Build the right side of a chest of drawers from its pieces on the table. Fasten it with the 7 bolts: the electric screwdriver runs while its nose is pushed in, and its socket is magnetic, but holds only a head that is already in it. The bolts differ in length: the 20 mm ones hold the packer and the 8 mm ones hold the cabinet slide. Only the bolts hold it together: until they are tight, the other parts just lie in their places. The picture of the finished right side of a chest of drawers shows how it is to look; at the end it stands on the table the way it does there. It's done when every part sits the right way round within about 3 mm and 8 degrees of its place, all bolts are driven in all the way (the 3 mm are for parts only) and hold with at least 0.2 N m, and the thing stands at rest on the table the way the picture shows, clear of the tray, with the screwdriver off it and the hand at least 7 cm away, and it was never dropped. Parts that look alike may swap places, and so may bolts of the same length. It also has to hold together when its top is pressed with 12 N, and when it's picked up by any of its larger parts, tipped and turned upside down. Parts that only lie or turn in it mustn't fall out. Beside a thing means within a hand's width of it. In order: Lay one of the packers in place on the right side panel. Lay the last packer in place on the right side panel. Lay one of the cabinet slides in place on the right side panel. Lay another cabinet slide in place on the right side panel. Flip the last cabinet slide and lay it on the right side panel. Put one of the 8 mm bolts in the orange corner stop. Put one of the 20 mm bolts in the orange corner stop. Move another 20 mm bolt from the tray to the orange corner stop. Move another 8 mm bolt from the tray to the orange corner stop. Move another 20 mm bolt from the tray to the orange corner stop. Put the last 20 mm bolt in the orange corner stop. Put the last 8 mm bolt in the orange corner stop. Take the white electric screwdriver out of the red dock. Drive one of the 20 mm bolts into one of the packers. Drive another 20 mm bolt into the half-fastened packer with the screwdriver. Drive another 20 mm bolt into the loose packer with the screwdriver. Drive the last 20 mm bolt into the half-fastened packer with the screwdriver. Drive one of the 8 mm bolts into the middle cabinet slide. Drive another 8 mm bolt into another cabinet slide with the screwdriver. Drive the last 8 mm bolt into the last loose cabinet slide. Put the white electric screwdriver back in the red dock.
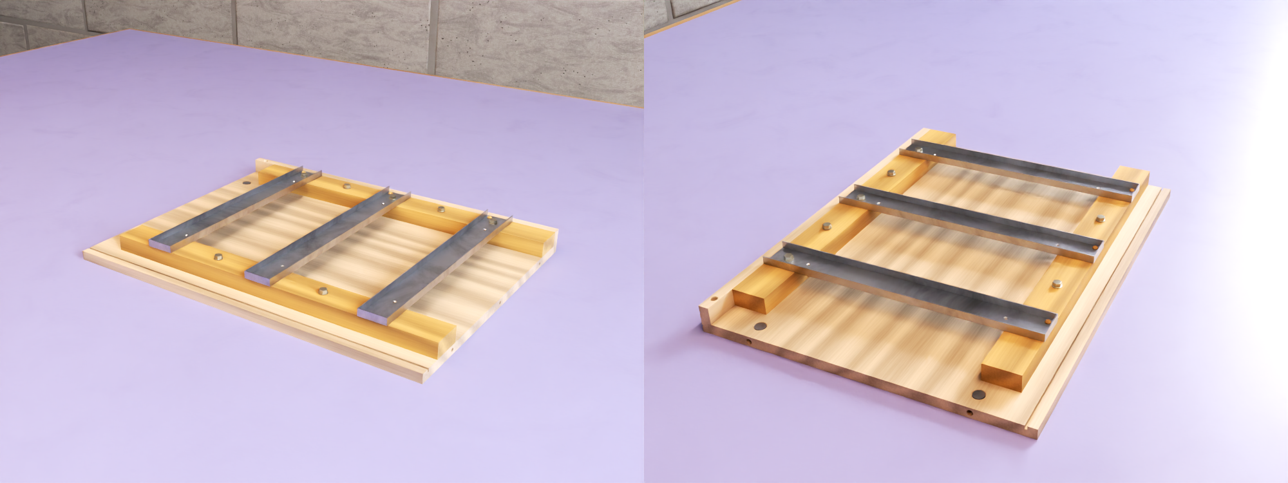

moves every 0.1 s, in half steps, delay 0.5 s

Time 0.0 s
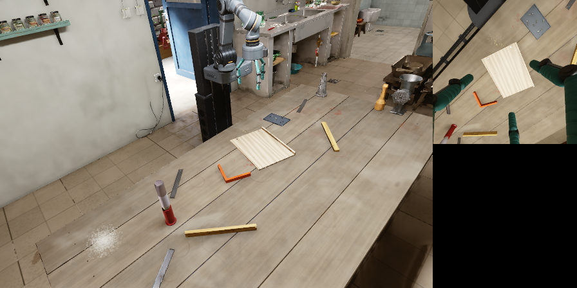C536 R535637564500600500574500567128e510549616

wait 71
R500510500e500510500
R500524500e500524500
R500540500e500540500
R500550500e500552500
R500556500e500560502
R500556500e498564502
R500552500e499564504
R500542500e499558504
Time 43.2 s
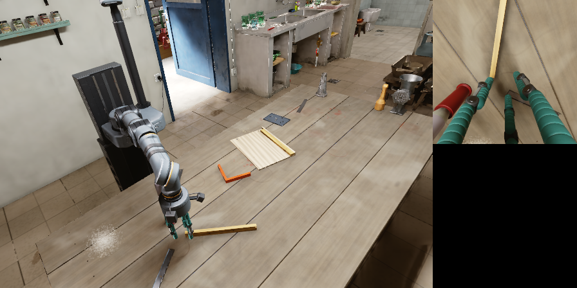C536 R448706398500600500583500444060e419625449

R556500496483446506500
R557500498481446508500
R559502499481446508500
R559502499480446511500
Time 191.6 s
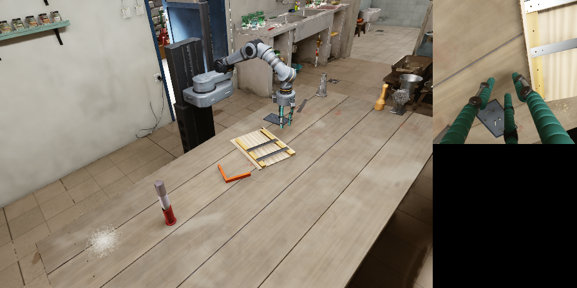C536 R579706571500600500443500418045e543606610

hold
hold
hold
R500500502500500500509
hold
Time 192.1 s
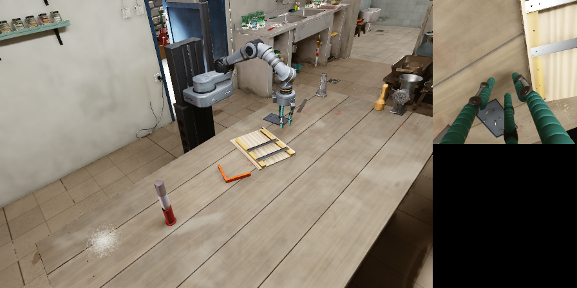C536 R579706571500600500443500418045e543606610

R507500511500498500500
R516502525500494500500
R528502545500490500500
R539502563500488500500
R546502576500486500500
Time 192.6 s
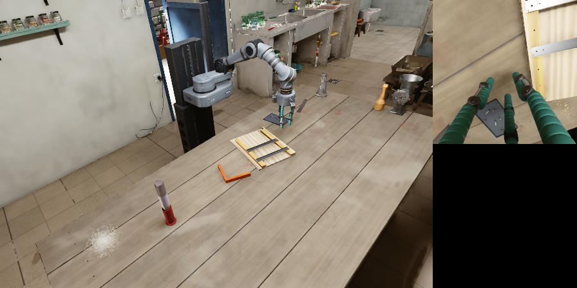C536 R579706572500600500443500418054e543606610

R549502583500484500500
R552502585500482500500
R554502586500482500500
R554502586500482500500
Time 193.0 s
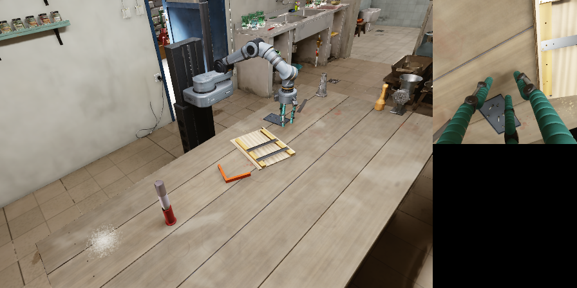C536 R585706581500600500448500414054e545606615

R552502587500482500500
R550502587502482500500
R554500586502482498500
R554500586500482498500e525524548
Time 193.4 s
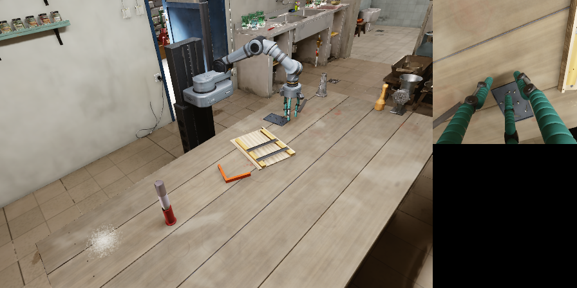C536 R596707599500600499460499408054e551607626

R554502586500482500500
R554502586502482500500
R554502584502482498500
R549504583502484498500
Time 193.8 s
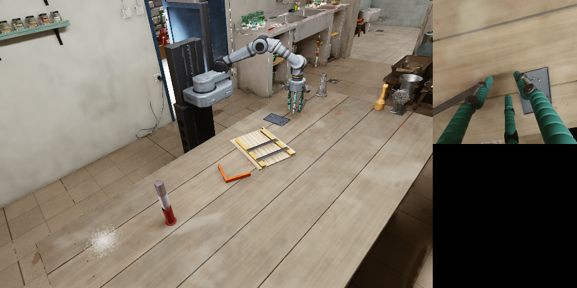C536 R608707618500600500473499404054e557609637

R549502581502484500500
R543502566502486500500
R533502548502490498500
R519500531502494498500
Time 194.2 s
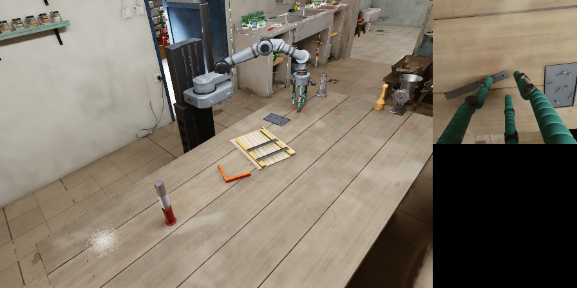C536 R618707635499600499485499401054e563614644

R510500516
hold
R504500499
hold
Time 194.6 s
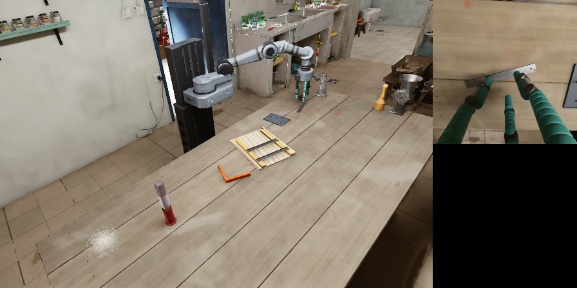C536 R629708652500600499496499400054e571623652

hold
hold
hold
hold
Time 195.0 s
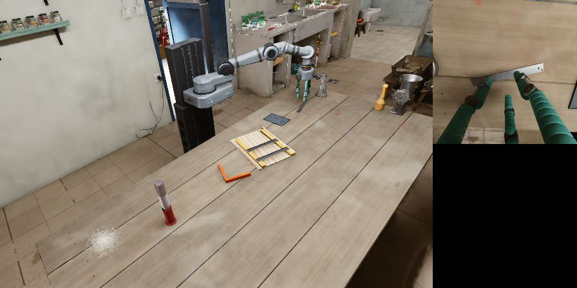C536 R630708654500600500497500400054e571625652

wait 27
R498496502
R495488505
R490476510
R483460516
R477440524
R472426531
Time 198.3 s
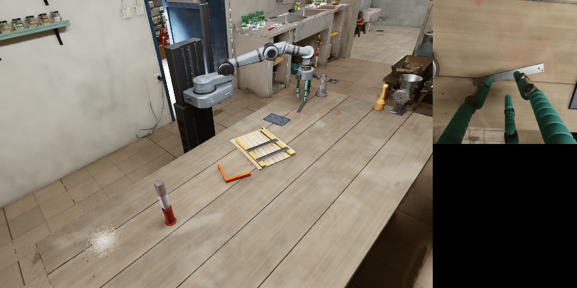C536 R630708654500600500497500400054e571625652

R469418534
R467414534
R467412536
R465414537
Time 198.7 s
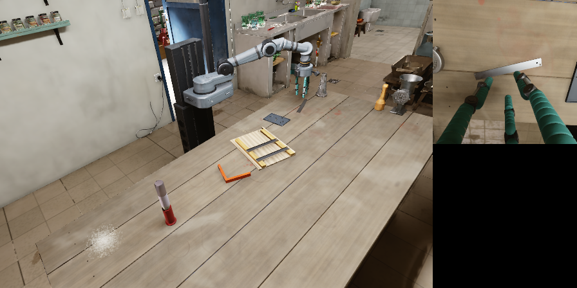C536 R627699657501600500497500400054e568617655

R465416537498498502500
R465416537
R465414535
R467416534
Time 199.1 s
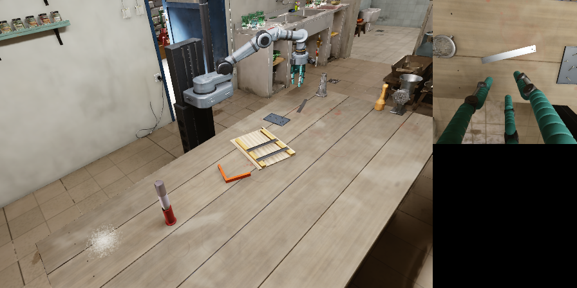C536 R620680665501600500497500400054e560604660

R471422533
R476438528
R482454520
R489472513
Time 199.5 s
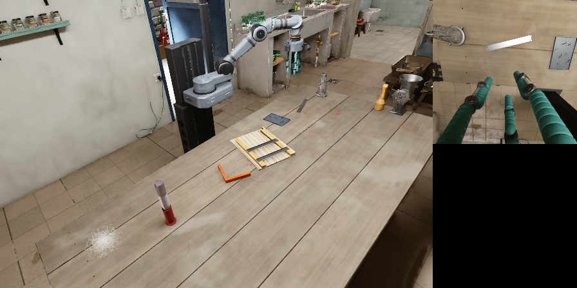C536 R613662673501600500498500400054e554596663

R493488506
R496498501
hold
hold
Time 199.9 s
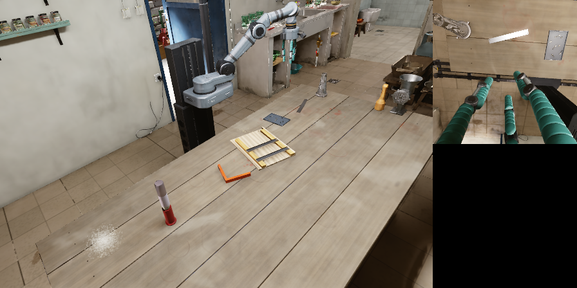C536 R607647679501600499498500400054e554595665

hold
hold
hold
B500506500
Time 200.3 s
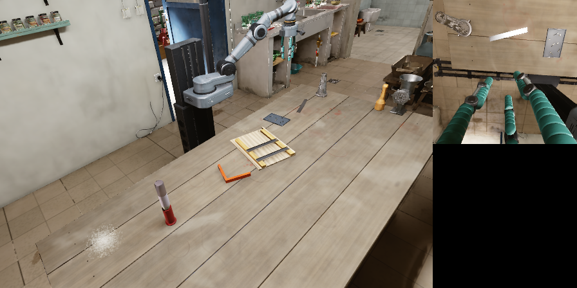C536 R606645680500600500498500400054e555597665

B500518500
B500531500
B500542500
B501551500
B501558500
B500563500
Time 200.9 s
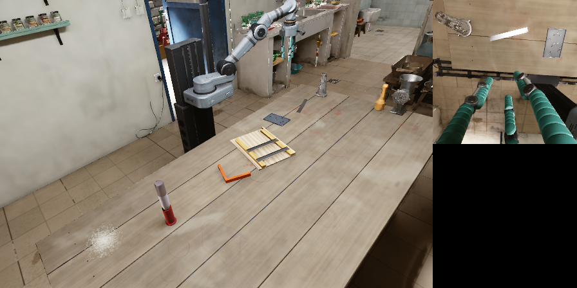C536 R608645681501600500498500400054e557597667

B499564500
B500563500
B501558500
B500552500
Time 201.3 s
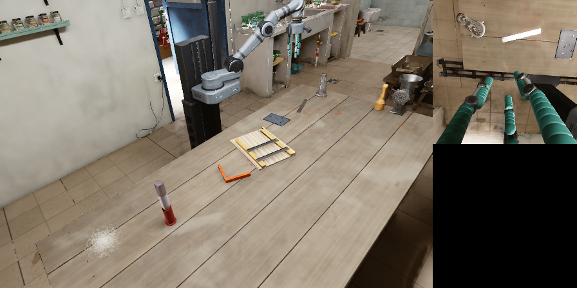C536 R622645693500600500498500400054e568597677

B500544500
B500534500
B500522500
hold
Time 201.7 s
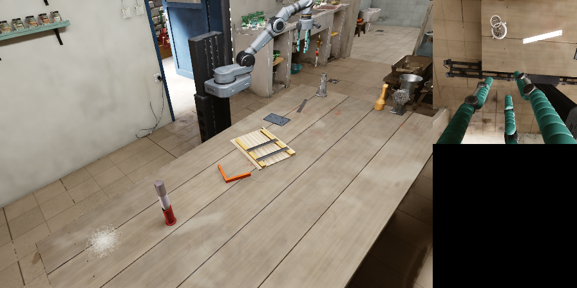C536 R645645714500600499498499400054e594597700

hold
hold
hold
hold
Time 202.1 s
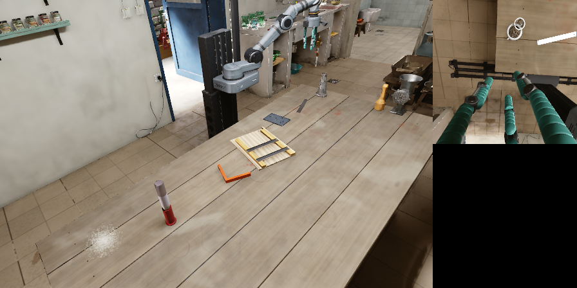C536 R657646725500600499498499400054e605597710

hold
hold
hold
hold
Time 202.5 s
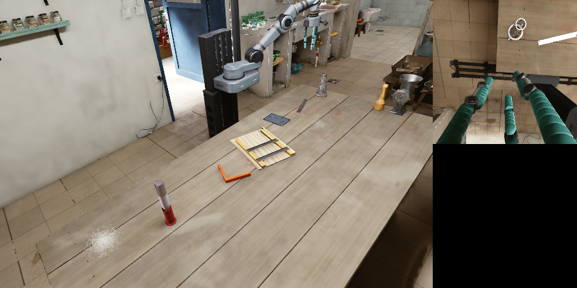C536 R656645725500600500498500400054e605597710

hold
hold
R500500500500500500490
R498502500500498500500
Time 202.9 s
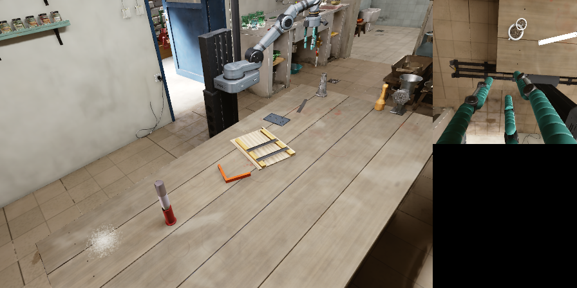C536 R656645725500600500498500400054e605597710

R494502499500496500500
R483510496500488500500
R465520491500478500500e437450510
R448530487500464500500
R433542484500450498500
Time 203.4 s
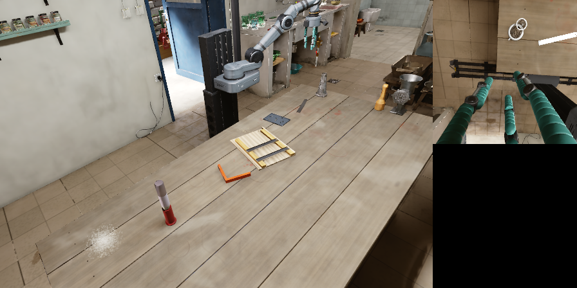C536 R656646725500600500499500400046e605596710

R429552475500442498500e415454503
R432556470498438500500
R440556470498438500500
R448554469498438500500
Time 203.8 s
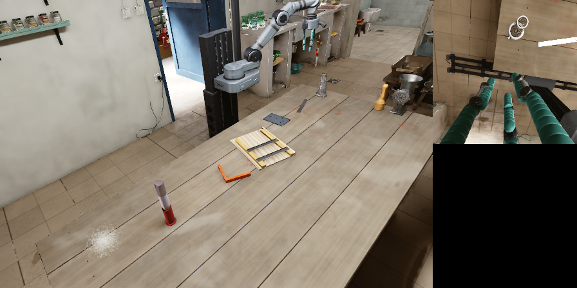C536 R649650723500600500516500401044e593587711

R455554465498436502500
R463554463498436502500
R471556463498438502500
R477556462500438500500
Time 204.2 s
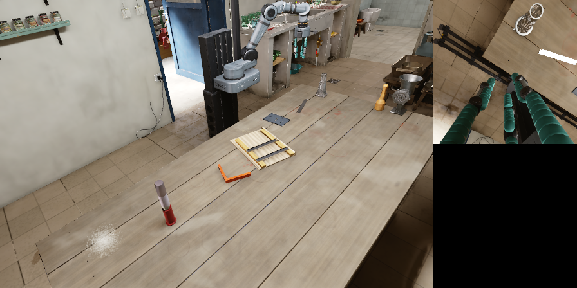C536 R635662718501600500558500418044e577578710

R485556460500438500500
R491556459500438500500
R501556457500436500500
R508556455500436500500
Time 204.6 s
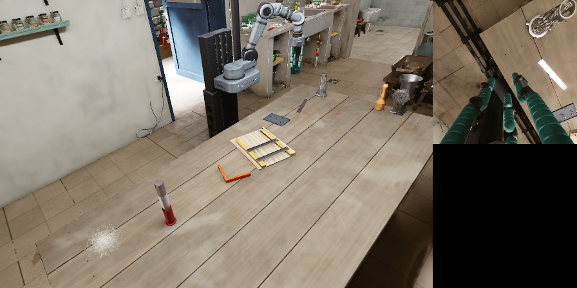C536 R627674710500600500589500454044e573576707

R514556452500438500500
R519554449500438500500
R527552447500436500500
R535554445500436498500
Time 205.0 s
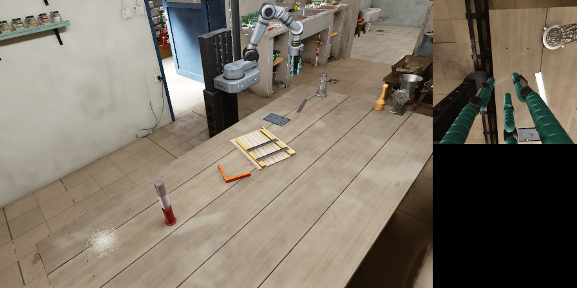C536 R625687701500600500600500501044e577577702

R541556444500438498500
R547554442500442498500
R548550448502450498500
R540544460502462498500
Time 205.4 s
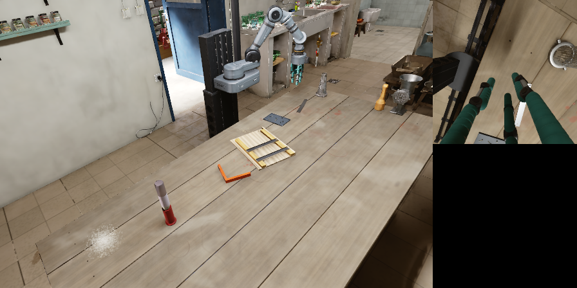C536 R629699690499600500588500547044e589582694

R525538476500476498500
R514532489500488498500
R505526497
R502520500
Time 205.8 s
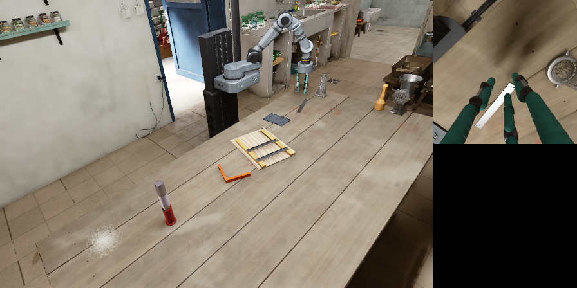C536 R638711678500600500560500580044e602591684

R500514500
R498508502
hold
R500500500
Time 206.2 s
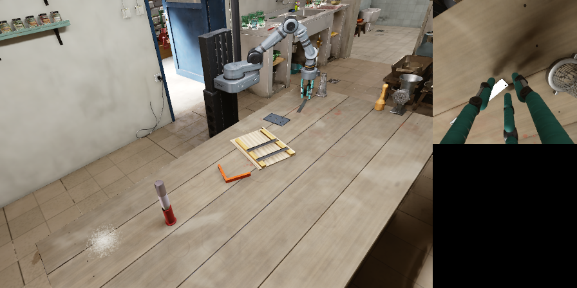C536 R642718675500600500551500586044e608597680

hold
hold
hold
hold
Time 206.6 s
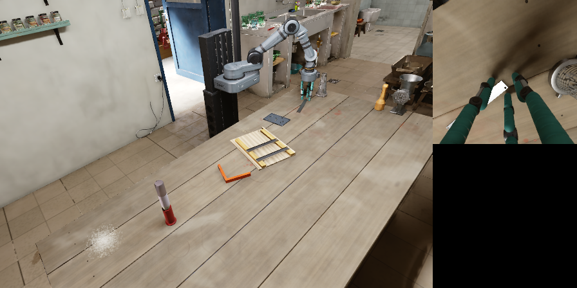C536 R642720675501600500551499586044e609598680

hold
R500504500
R502506498
R502506498
R502506500
R500506500
R500506500
R500500500
hold
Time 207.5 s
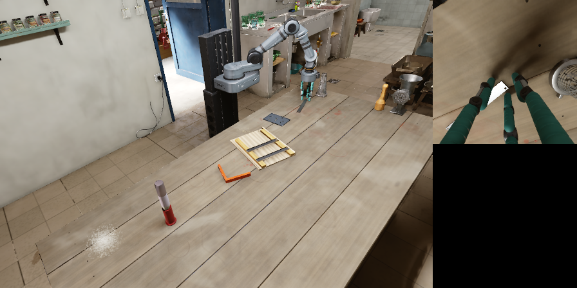C536 R642721674500600500551499586044e609599680

hold
hold
hold
hold
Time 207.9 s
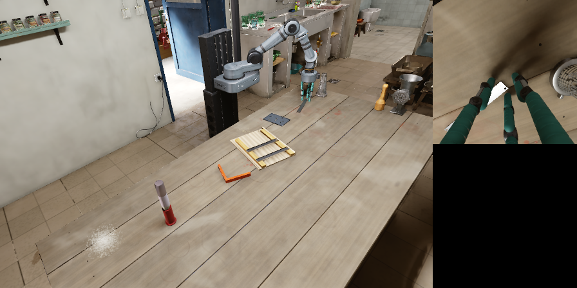C536 R642722674500600500551500586044e610599680

hold
hold
R500500500498500500483
hold
R500500500500500500500
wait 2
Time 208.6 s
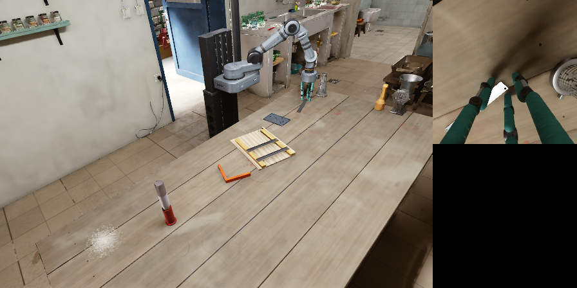C536 R642722674501600500551499586044e609599680

hold
hold
hold
hold
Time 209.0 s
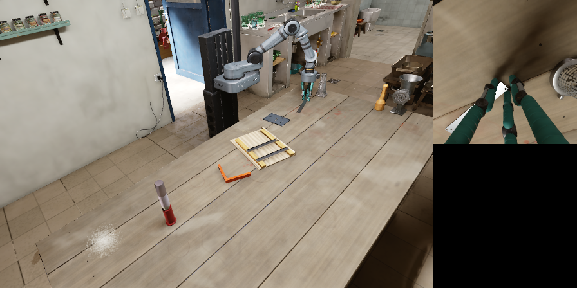C536 R642722674500600500551500586028e609599680

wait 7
R500498500
R500490500
R500480500
R500462500
R498444500
R498422500
R498408500
R500402500
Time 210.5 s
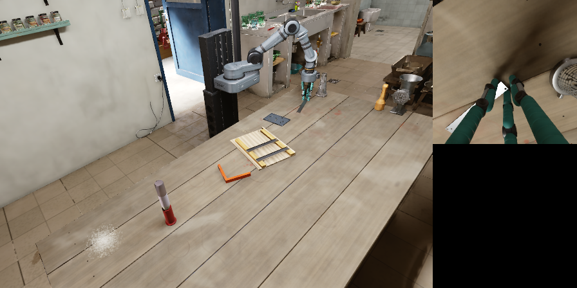C536 R642720674501600500551500586028e608597680

R502400500
R502398500502500502500
R500398498506500499500
R499402496513502493500
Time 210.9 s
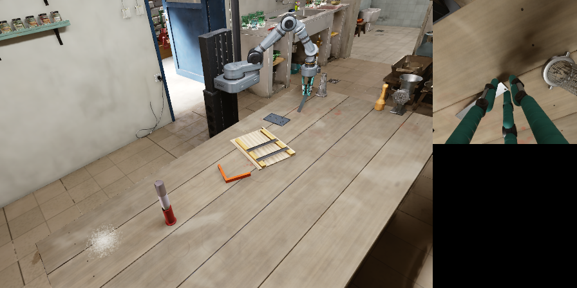C536 R642706674501600500551500586029e600588681

R501408496520502487500
R506426492527508482500
R512446489533516474500
R518466488536524469500
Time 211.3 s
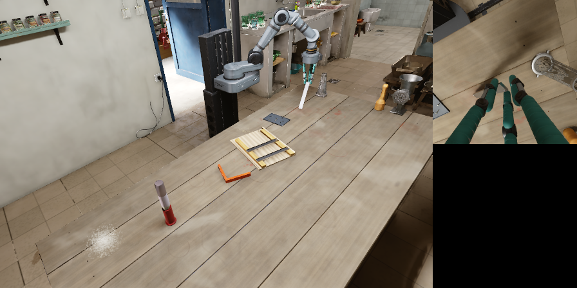C536 R642684674501600501551498586028e589580681

R522482487538528467500
R523496485540528468500
R521508483539526471500e492502465
R510524479528522479500
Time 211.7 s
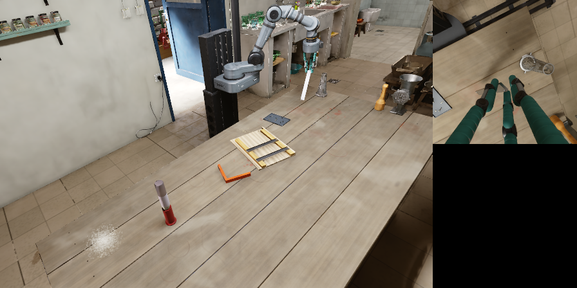C536 R643666673514598516553479582028e577575675

R496538480517514486500
R477540470509506494500
R458538458
R446532453
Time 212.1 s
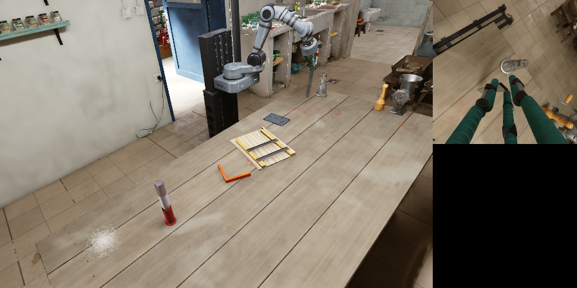C536 R647663671541583537558445560028e572574668

R440528452497500503500
R440528450495500505500
R440540450494500510500
R442546453493500514500
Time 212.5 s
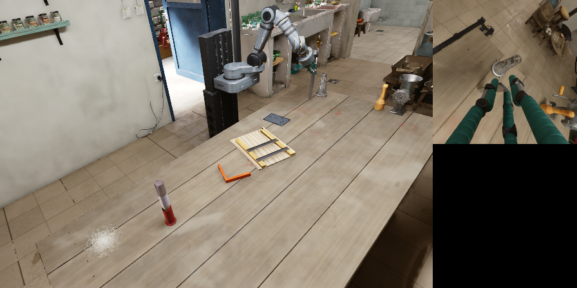C536 R645670665552574543557433547028e573575660

R445550457491500514500
R450554462487498517500
R455558465485498518500
R460566468486500520500
